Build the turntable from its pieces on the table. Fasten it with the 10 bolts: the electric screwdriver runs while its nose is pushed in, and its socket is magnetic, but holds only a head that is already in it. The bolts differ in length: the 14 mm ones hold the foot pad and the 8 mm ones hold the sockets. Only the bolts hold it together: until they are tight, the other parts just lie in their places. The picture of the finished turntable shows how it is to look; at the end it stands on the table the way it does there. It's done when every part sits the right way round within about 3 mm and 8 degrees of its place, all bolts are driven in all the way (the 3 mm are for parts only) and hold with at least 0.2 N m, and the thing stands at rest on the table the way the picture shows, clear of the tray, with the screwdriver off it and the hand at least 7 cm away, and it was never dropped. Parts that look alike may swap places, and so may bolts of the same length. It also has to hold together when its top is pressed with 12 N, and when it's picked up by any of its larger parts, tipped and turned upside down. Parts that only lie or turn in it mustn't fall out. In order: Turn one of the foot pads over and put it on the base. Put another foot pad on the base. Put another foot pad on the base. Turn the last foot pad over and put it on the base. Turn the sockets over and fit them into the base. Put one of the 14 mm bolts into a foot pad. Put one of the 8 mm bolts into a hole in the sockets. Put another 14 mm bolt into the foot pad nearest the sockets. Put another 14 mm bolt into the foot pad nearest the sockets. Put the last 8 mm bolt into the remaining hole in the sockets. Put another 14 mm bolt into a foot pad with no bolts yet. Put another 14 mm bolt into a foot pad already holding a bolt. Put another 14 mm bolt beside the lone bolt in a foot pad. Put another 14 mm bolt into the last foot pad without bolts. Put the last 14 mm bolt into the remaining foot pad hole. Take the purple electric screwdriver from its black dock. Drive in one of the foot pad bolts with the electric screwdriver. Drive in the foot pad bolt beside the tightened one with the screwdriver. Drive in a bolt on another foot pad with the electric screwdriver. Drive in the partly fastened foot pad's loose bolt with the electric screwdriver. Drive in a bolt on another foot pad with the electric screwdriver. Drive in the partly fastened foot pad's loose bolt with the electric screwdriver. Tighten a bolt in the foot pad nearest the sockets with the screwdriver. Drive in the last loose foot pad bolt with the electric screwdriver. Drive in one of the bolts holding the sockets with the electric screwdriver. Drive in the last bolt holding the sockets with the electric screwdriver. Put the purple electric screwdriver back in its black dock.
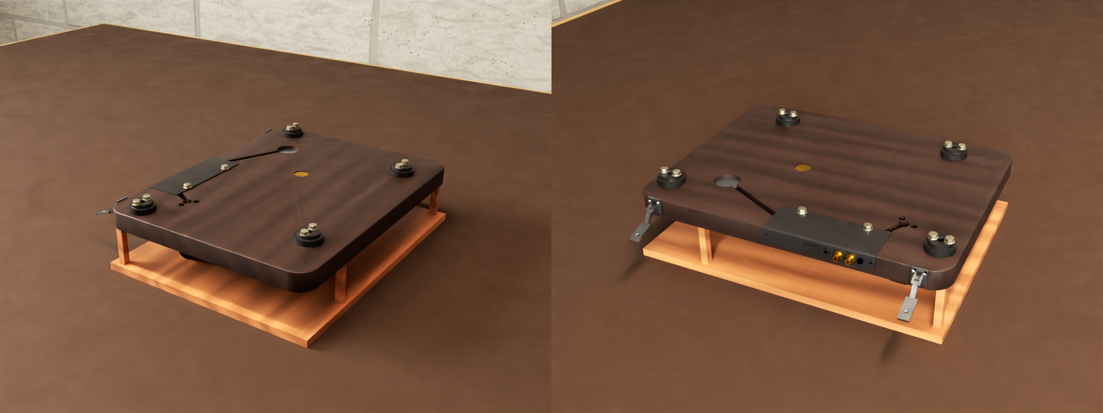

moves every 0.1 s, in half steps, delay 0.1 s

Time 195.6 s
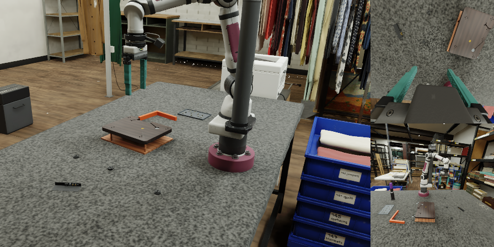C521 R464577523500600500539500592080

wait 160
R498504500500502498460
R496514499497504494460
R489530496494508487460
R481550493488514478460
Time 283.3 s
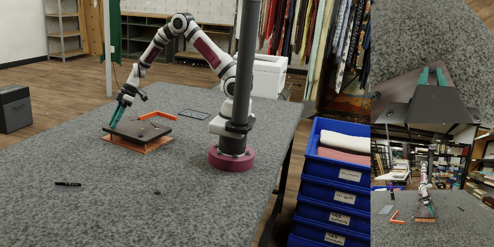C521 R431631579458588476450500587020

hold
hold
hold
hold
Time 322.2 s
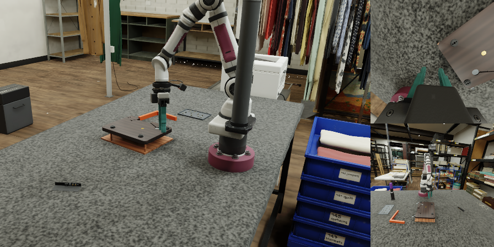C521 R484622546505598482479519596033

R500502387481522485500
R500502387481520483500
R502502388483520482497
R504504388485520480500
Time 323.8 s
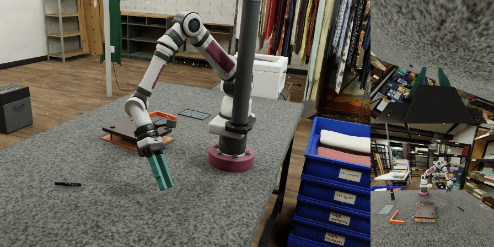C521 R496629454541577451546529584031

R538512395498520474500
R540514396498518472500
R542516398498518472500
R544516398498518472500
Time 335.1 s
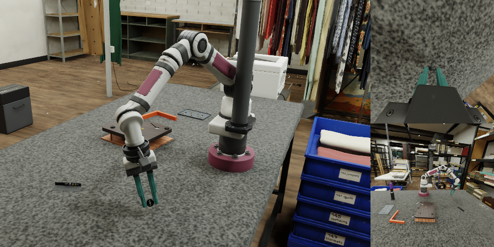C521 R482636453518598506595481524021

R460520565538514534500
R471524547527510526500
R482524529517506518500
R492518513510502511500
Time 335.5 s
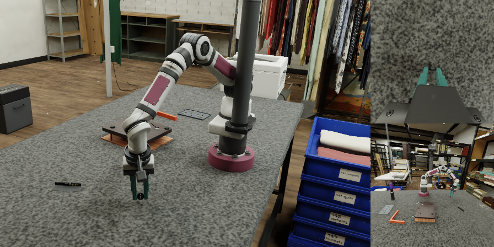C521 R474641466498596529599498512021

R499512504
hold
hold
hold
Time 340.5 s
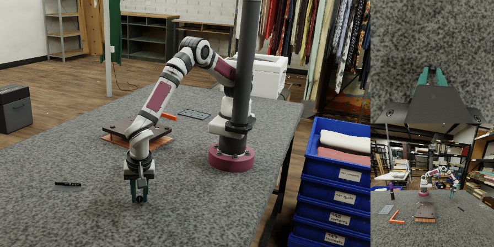C521 R474643466497595530599500512021

R502504488486500498500
R500504486481500497500
R502504488477500498500
R502504488475500498500
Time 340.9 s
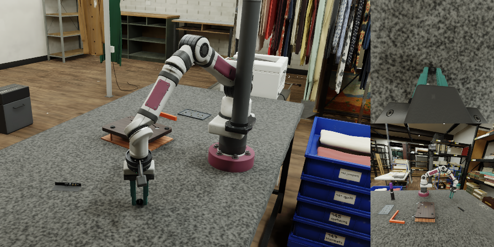C521 R475644463498598520599500511021

R502504486475500498500
R500506486479500497500
R500506488484500499500
R501506492489500498500
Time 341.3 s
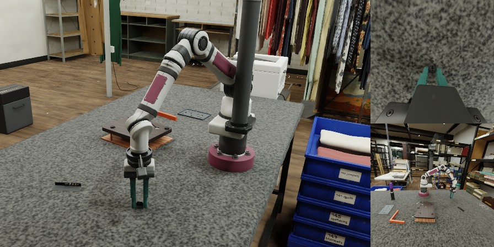C521 R475645461499600505599500512021

R501504496
hold
R500502498500500500505
hold
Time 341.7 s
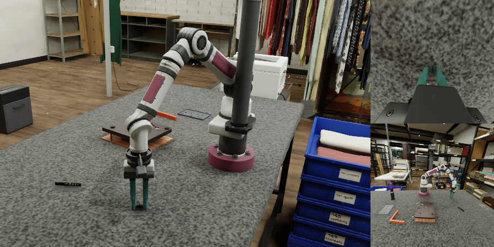C521 R475646459500600501599500512021

hold
hold
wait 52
R500502502
hold
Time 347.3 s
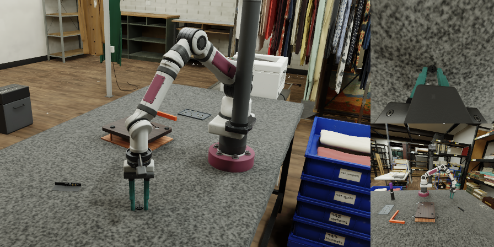C521 R475646459500600501599500512026

R501500504
R501500504500500500475
hold
hold
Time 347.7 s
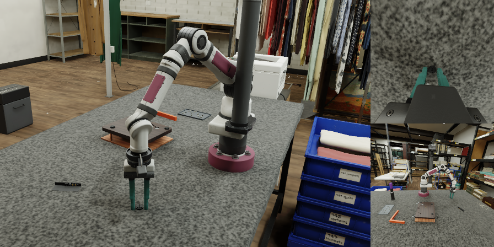C521 R475646460500600500599500512020

hold
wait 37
R500498500
R500494500
R499482504
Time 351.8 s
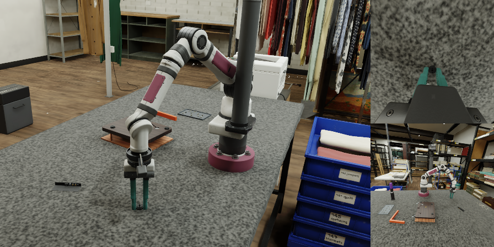C521 R475645460500600500599500512020

R495470509500498500500
R488460524502494498500
R481454544504490497500
R474454567504488497500
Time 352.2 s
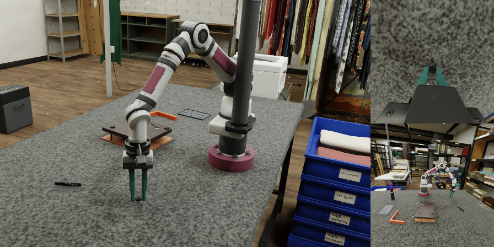C521 R473639463501600500599499515020

R469462586504484497500
R463468597503484495500
R461470599503484495500
R462472601504484497500
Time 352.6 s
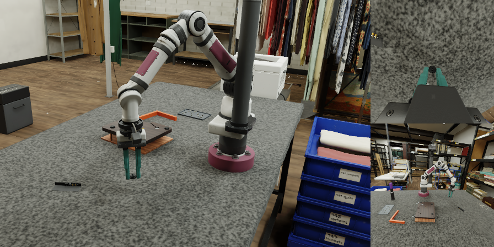C521 R466630484503600501596496526020

R466474603504484497500
R466474605504486497500
R466474605502486498500
R469476606502486498500
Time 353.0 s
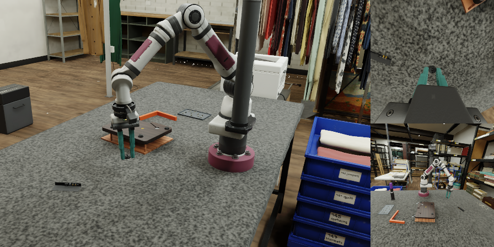C521 R459624505505600501593495537020

R471478610502486498500
R473482612500488498500
R475486609500488498500
R477490609500488500500
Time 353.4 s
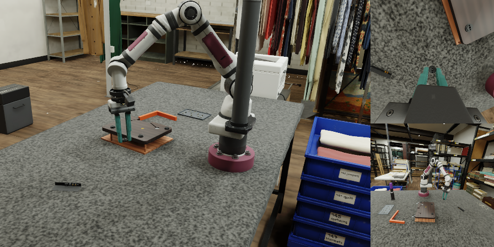C521 R453620527507600500589494545020

R475494609500486500500
R479496611500486500500
R481496610500486502500
R486498612500486502500
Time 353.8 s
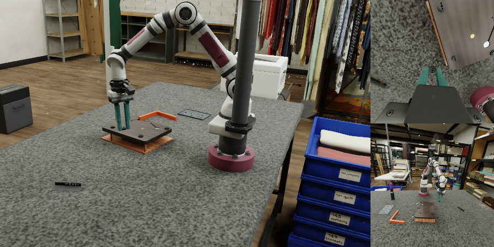C521 R449619550506600498584495554020

R486502612500484502500
R486504614500484502500
R486506614503482504500
R488508613503482504500
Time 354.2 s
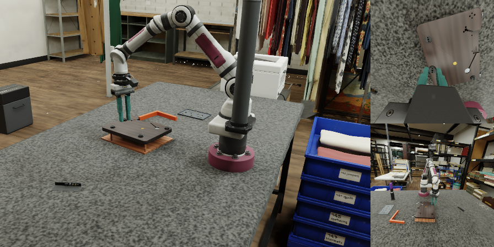C521 R447620573505600498578497563020

R488510613503480504500
R492512613503480504500
R494514612503480506500
R496522602503480506500
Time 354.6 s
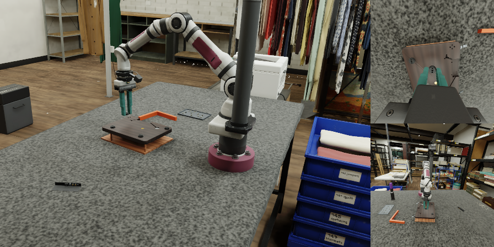C521 R445622596503600498568499573020

R498530585503482506500
R500536563503488504500
R500536540502492502500
R499528520
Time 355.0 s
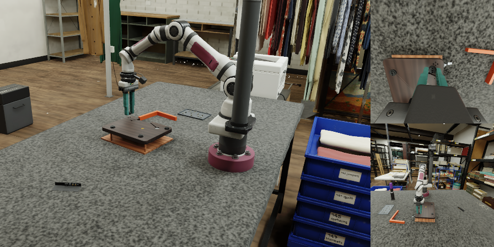C521 R445629609501600499561500580020

R499518508502498502500
R498510502
hold
R500500500
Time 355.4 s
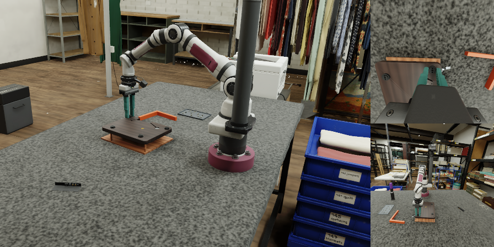C521 R445631611500600500560500580020

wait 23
R500502500
R500504502
R500504502
hold
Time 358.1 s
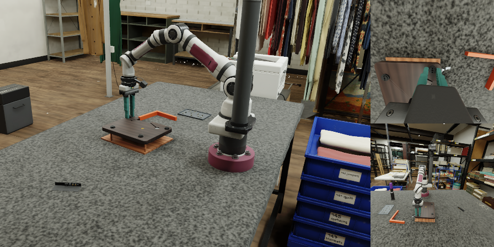C521 R445632611501600500560500580020

R500502500
hold
R500502500
R500502500500500500514
R500500500500500500508
R500500500
